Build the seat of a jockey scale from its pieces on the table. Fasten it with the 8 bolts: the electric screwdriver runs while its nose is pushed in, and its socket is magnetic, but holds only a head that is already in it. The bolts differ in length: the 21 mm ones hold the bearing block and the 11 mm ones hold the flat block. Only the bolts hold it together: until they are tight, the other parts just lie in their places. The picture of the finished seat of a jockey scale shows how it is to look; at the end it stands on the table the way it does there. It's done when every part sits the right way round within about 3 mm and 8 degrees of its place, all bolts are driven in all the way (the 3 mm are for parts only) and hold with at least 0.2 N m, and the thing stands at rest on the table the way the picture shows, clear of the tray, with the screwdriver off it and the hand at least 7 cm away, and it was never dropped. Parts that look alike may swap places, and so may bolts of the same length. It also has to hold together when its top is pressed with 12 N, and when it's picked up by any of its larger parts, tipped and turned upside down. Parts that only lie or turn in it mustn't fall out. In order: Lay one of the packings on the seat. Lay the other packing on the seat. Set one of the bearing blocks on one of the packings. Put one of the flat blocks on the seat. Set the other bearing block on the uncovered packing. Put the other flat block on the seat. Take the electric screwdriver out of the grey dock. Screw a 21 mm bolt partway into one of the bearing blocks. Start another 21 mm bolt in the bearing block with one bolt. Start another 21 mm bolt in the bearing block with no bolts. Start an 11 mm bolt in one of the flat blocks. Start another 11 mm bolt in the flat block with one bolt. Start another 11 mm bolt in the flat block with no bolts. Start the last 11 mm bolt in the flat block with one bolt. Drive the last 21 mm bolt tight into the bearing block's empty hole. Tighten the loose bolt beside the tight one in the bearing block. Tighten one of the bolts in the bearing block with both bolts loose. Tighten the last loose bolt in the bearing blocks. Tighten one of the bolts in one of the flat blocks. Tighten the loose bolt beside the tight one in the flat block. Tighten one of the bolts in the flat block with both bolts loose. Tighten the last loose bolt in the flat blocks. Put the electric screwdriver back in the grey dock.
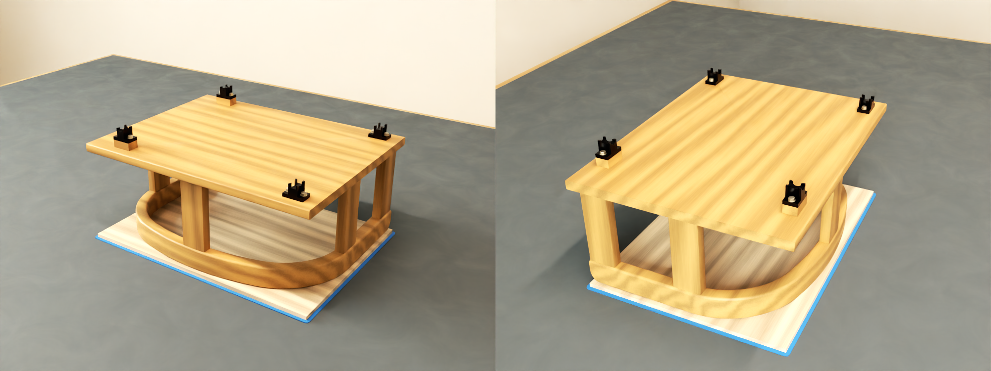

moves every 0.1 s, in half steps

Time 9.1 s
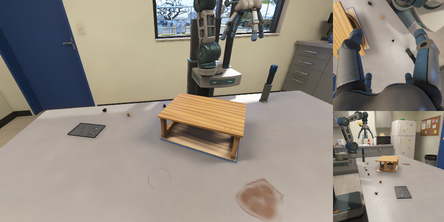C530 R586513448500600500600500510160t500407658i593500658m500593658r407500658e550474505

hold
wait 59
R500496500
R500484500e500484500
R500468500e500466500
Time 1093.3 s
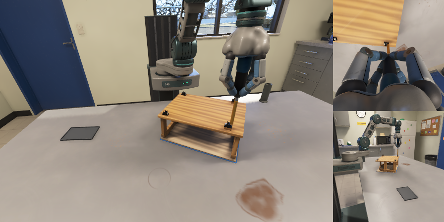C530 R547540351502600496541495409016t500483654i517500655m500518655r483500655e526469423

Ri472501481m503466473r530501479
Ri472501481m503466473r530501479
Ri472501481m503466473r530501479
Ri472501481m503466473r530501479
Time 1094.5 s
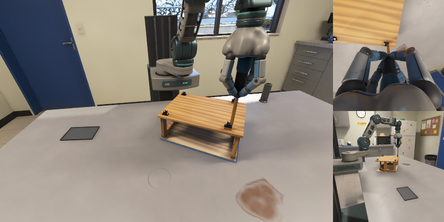C530 R547540351502600496541495409016t500483654i517500655m500518655r483500655e526469423

Rt501518489i472501481m503466473r530501479
R500500500t501518489i471501481m503466473r530501479
Rt501518489i471501481m503466473r530501479
Rt501518489i472501481m503466473r530501479
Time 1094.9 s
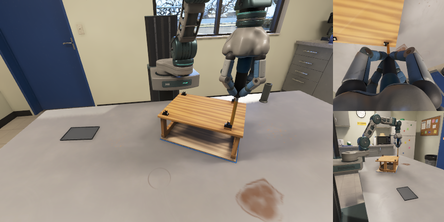C530 R547540351502600496541495409016t500483654i517500655m500518655r483500655e526469423

R501500502t501518489i472501481m503466473r530501479
R499500502t501518489i472501481m503466473r530501479
R497500503t501518489i472501481m503466473r530501479
R496500501t501518489i471501481m503466473r530501479
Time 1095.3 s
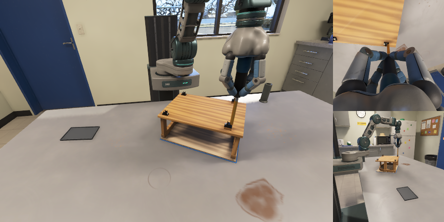C530 R547540351502600495541495409016t500483654i517500655m500518655r483500655e526469423

R496500499t501518489i471501481m503466473r530501479
R499500496t501518489i471501481m503466473r530501479
R501500498t501518489i471501481m503466473r530501479
R504500499t501518489i471501481m503466473r530501479
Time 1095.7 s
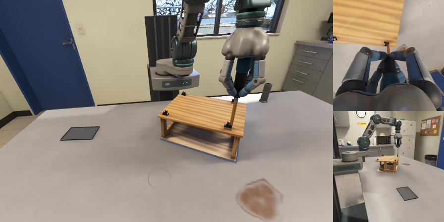C530 R547540350502600496541495409016t500483654i517500655m500518655r483500655e526470423

R505498503t501518489i471501481m503466473r530501479
R501498504t501518489i471501481m503466473r530501479
R497498505t501518489i471501481m503466473r530501479
R497498503t501518489i471501481m503466473r530501479
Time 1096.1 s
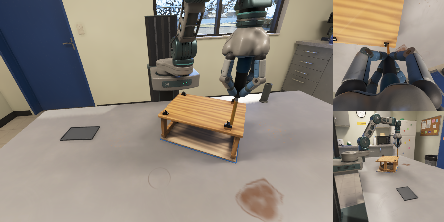C530 R547540351502600496541495409016t500483654i517500655m500518655r483500655e526469423

R496498501t501518489i471501481m503466473r530501479
R496498499t501518489i471501481m503466473r530501479
R497496497t501518489i471501481m503466473r530501479
R498496494t501518489i471501481m503466473r530501479
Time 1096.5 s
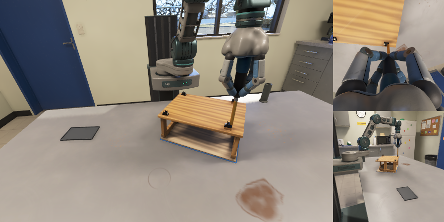C530 R547540351502600496541495409016t500483654i517500655m500518655r483500655e526469423

R503498495t501518489i471501481m503466473r530501479
R506498500t501518489i471501481m503466473r530501479
R505498505t501518489i471501481m503466473r530501479
R501498504t501518489i471501481m503466473r530501479
